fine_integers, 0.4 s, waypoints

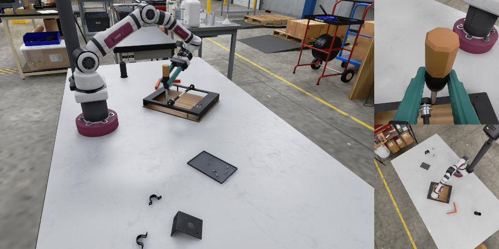R 317 31 161, -71 -45 -55, -54 84 0, 30. Camera 53 -998 575, 29 81 -52, 94 -33 1
31653,3058,16056,6028,-20816,3325,3029

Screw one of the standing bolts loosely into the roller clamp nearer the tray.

31620,3064,20585,6053,-20847,3281,0
